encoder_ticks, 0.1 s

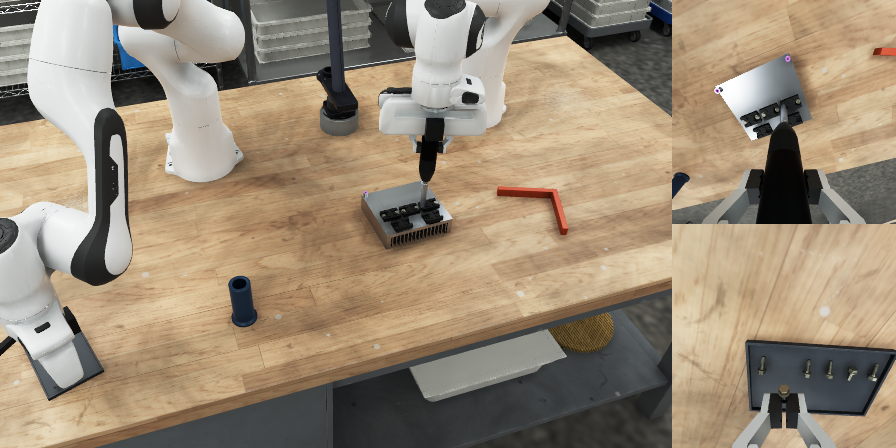R joints -22 37 -10 112 12 32 -153, 579 -687 45, 0 0 -100, -92 -40 0, 3. L joints 18 -3 24 144 0 37 22, 410 52 202, 4 -1 -100, 34 94 1, 34. Camera 1307 -427 917, -70 22 -68, 30 95 0
1800,2474,1931,3319,2181,2412,302,3,2254,2012,2317,3688,2048,2466,2297,34

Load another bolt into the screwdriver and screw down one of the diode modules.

1803,2467,1931,3327,2190,2413,319,5,2254,2015,2316,3689,2053,2466,2293,0
